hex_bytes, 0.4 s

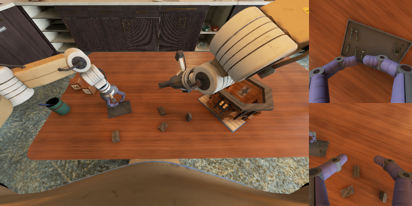R 64 313 326, -27 71 65, 92 0 38, 48, tips 0 -33 146, 0 32 146. L -210 514 355, 20 98 8, -77 20 -61, 7, tips 0 12 130, 0 -12 130. Base. Head 0 55. Camera 574, 0 82 57, 100 0 0

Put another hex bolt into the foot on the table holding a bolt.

7FF8048018008008009CC80080080080080080065F9E18775027ACB4DF3580080080080080F7FE800800800800800
